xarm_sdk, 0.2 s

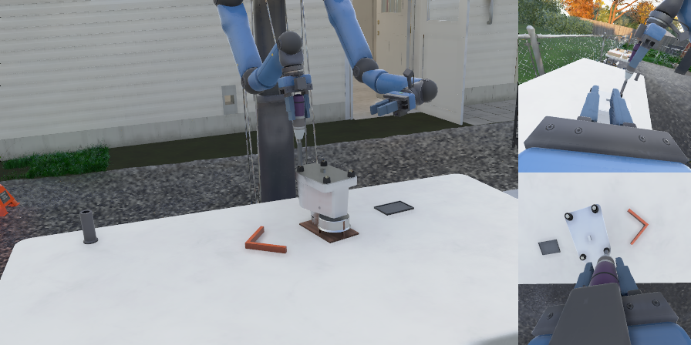R 615 -128 1134, 21 3 -98, 16 -99 0, 41. L 649 124 1129, 29 -95 -15, -96 -29 0, 23. Base. Camera 2166 -650 1480, -92 23 -31, 26 96 -6
right.set_servo_cartesian([614.6, -127.8, 1133.5, 179.7, -12.3, 9.1])
right.set_gripper_position(369)
left.set_servo_cartesian([648.8, 123.6, 1128.6, 179.2, -81.4, -72.3])
left.set_gripper_position(205)
base.move(0.0, 0.0, 0.0)

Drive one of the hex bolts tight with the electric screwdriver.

right.set_servo_cartesian([615.1, -127.8, 1148.1, 180.0, -12.1, 9.0])
right.set_gripper_position(11)
left.set_servo_cartesian([648.6, 123.6, 1128.8, 179.4, -81.4, -72.6])
